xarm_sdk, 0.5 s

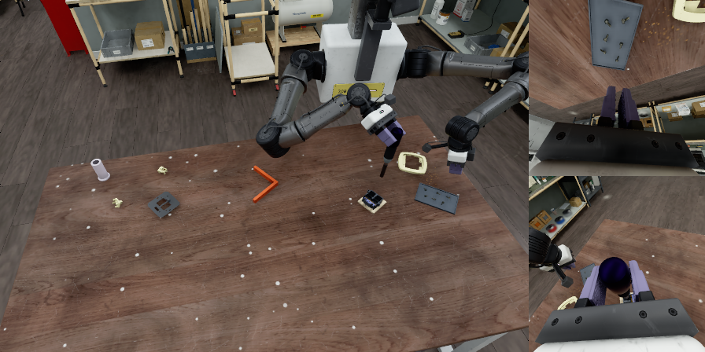R 498 14 1098, 69 58 -42, 65 -76 0, 37. L 475 287 916, 13 23 -97, -86 51 0, 9. Base. Camera 1284 -388 1824, -66 -1 -75, 1 100 -2
right.set_servo_cartesian([498.3, 14.5, 1097.7, 179.8, -64.9, 40.4])
right.set_gripper_position(339)
left.set_servo_cartesian([474.6, 287.5, 915.8, 179.8, 15.1, -120.4])
left.set_gripper_position(81)
base.move(0.0, 0.0, 0.0)

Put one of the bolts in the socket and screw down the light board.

right.set_servo_cartesian([498.4, 14.3, 1098.5, 179.8, -65.0, 40.5])
right.set_gripper_position(9)
left.set_servo_cartesian([473.5, 287.4, 866.2, 179.8, 15.1, -120.4])
left.set_gripper_position(86)
base.move(0.3, 0.1, 0.0)
